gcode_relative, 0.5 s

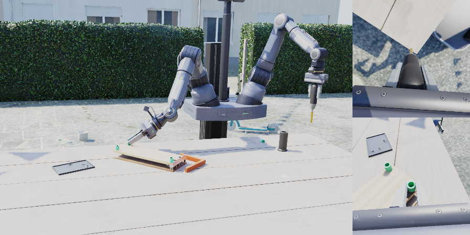R 451 -654 57, 0 -84 -55, -100 0 0, 17. L 374 371 231, 0 0 -100, -88 -47 0, 36. Base. Camera 1974 -861 538, -94 26 -23, 26 96 2

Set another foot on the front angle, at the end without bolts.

T1 G91 G1 X0.3 Y-0.6 Z0.1 A-0.1 B0.0 C-0.2 S31.5
T2 G91 G1 X0.0 Y0.0 Z0.0 A0.0 B0.0 C0.0 S19.6
